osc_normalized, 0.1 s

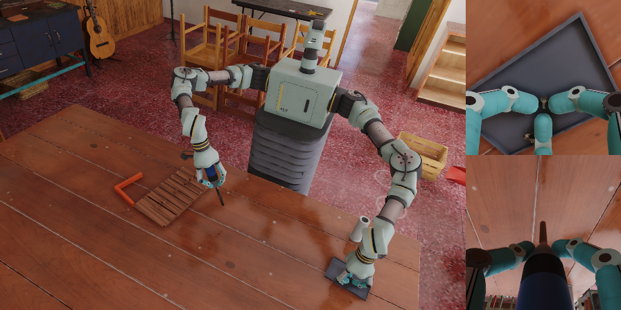R 569 -127 189, -1 36 -93, -92 36 15, 21, tips 0 -18 146, 17 9 146, -17 8 146. L 578 428 2, 0 0 -100, 20 98 0, 13, tips 0 15 132, 13 -7 132, -12 -7 132. Base. Camera 1289 244 997, -71 -30 -64, -45 89 8

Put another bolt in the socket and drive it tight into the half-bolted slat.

[-0.038, 0.115, 0.028, -0.022, 0.055, -0.109, 0.91, 0.000, 0.000, 0.000, 0.000, 0.000, 0.000, 0.006, -0.006, -0.006, 0.001, -0.003, -0.001, 0.000, 0.000, 0.000, 0.82, 0.000, -0.012, 0.001, 0.000, 0.000, 0.000, 0.000, 0.000, 0.000, 0.000, 0.000, 0.000]
